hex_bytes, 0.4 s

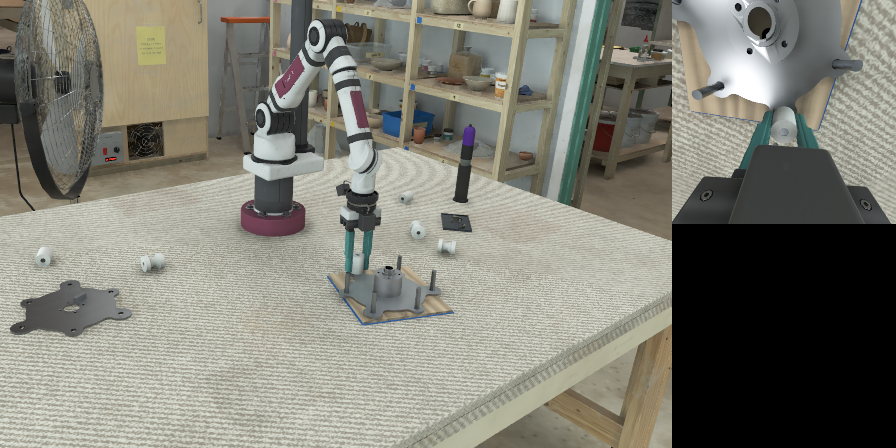R 82 627 1320, 0 100 0, -91 0 -41, 29. Camera 1419, 2 37 93, 100 -6 0

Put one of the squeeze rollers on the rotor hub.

800800847800800800BFF
